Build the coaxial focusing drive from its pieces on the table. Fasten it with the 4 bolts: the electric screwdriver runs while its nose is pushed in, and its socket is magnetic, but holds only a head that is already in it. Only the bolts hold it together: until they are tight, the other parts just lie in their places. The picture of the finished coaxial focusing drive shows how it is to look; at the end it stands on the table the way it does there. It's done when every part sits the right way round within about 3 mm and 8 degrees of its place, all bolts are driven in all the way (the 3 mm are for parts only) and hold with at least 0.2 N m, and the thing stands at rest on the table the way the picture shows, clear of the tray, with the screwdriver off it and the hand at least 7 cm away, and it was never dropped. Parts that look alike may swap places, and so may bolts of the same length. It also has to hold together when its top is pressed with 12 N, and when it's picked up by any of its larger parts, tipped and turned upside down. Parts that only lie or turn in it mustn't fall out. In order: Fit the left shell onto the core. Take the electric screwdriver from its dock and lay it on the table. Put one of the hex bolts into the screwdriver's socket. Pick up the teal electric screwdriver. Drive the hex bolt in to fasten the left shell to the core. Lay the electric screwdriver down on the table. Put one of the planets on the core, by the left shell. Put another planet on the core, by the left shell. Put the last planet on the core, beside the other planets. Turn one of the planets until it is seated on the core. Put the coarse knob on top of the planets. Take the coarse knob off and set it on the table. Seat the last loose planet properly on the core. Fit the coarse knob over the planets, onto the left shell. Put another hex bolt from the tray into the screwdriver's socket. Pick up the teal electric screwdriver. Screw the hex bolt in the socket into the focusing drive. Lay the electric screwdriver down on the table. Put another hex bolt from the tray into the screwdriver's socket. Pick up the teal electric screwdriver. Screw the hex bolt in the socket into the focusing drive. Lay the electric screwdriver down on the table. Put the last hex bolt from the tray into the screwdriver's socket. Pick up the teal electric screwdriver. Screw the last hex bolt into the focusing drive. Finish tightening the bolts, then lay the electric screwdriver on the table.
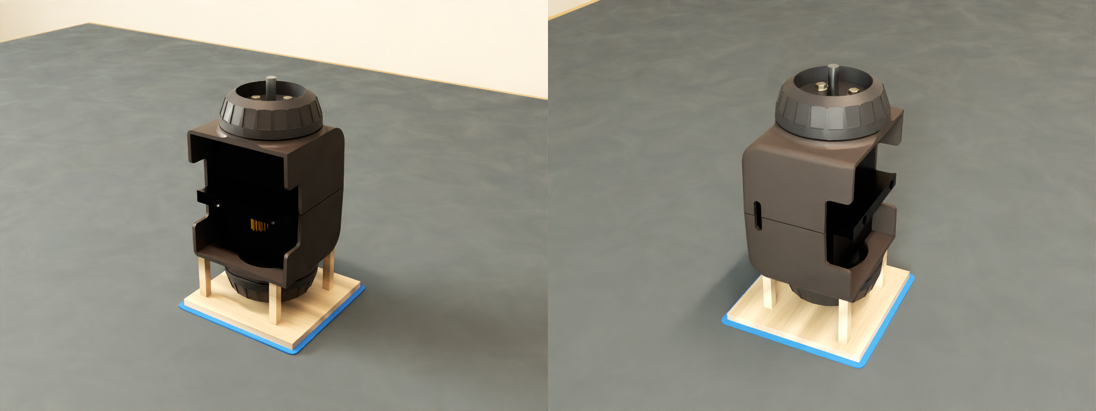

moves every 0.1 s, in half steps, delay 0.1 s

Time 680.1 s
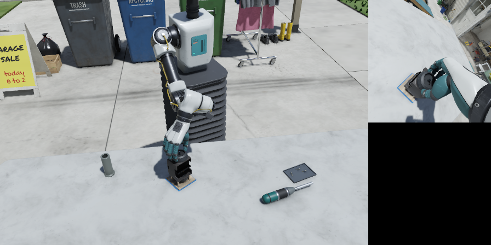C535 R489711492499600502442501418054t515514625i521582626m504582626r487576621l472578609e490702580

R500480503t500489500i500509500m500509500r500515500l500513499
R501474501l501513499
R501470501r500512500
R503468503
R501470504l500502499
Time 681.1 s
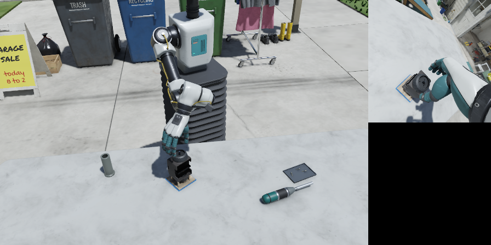C535 R489703492499600502442501418074t515502625i521591626m504591626r487591621l472593608e491698577

Rl500501500
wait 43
R501488501
R501482501
R501476501
R501478504
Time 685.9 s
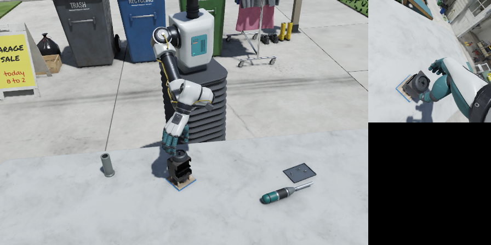C535 R489701492499600502442501418074t515502625i521591626m504591626r487591621l472593608e491698576

hold
hold
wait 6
B500500501
B502500507
B505500516
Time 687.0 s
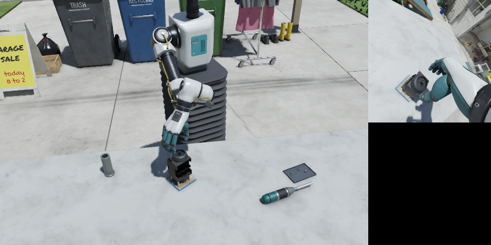C535 R489699492499600502442501418074t515502625i521591626m504591626r487591621l472593608e492697575

B508500526
B510500536
B512500545
B515500554
B517500561
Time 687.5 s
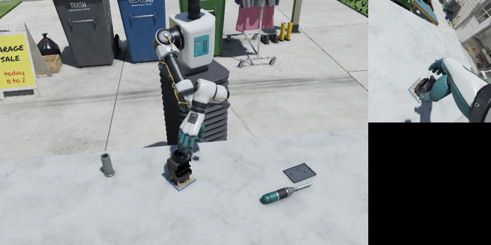C535 R508699487499600502451501413074t515502625i521591626m504591626r487591621l472593608e502696571

B519500569
B520500574
B522500579
B523500583
B524501585
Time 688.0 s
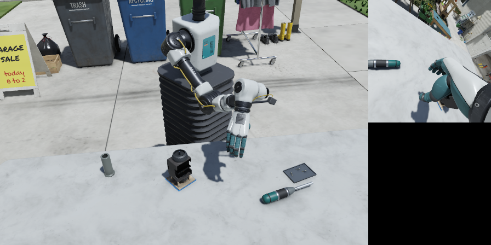C535 R554699484498600502473501404074t515502625i521591626m504591626r487591621l472593608e528697563

B524501587
B524501587
B523500585
B523500583
B522500580
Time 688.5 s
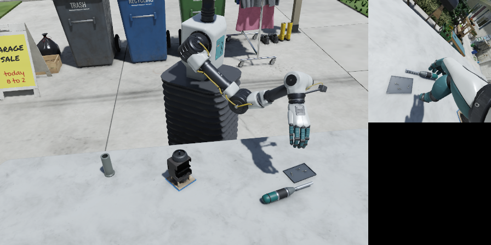C535 R611699496498600501504501400074t515502625i521591626m504591626r487591621l472593608e562697564

B521501576
B520501570
B518500562
B515500556
B513500547
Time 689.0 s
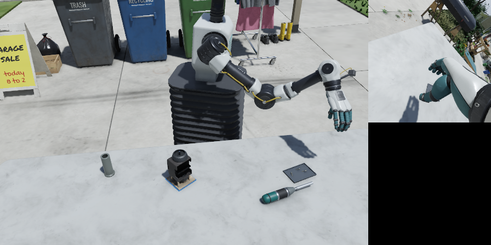C535 R655699519498600500529501404074t515502625i521591626m504591626r487591621l472593608e590697572

B510500538
B508499529
R499496501 B505500519
B503500509
hold
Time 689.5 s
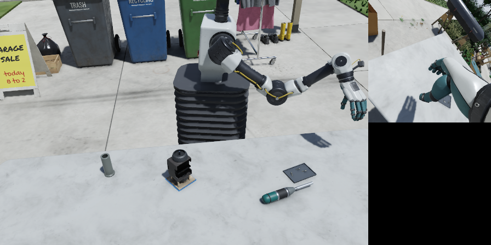C535 R673699534498600500541501409074t515502625i521591626m504591626r487591621l472593608e603697579

hold
hold
hold
hold
hold
hold
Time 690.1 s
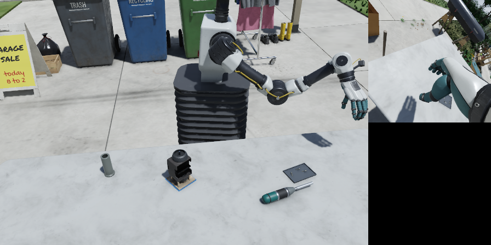C535 R674699535498600500542501409074t515502625i521591626m504591626r487591621l472593608e603697579

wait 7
Ri500501500m500499499
Rt500497500i499505500m500485496r500493500l500499500
Rt500491500i497510500m501465482r501469490l502481503
Rt500488499i495511499m502459464r502451467l506455491
Rt501490498i496508498m502470455r503460450l507448465
Rt500494498l503470453
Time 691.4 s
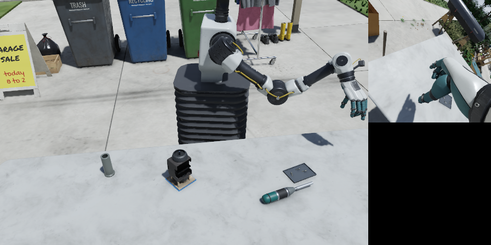C535 R674699535498600500542501409071t515493625i518602625m505556606r488558609l475570610e603697579

Rt500497499r501497482l501492466
Rr500500496l500503486
Rm500500499r500501495l501500495
Rl500500496
Rr500500498l500500498
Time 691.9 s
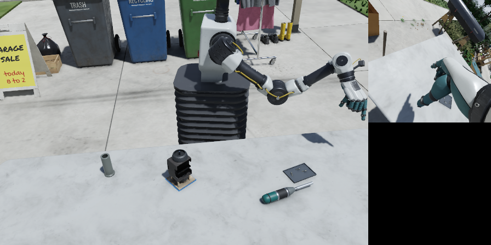C535 R674699535498600500542501409071t515488623i516604624m506543575r490540569l479539562e603697579

Rr500500499l500500499
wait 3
Rt500511501i499495501
R493498498500494500500t500517500i499488501
R489502494500488500500t500515498i500488501
R481510488500478500500t500512492i500492499
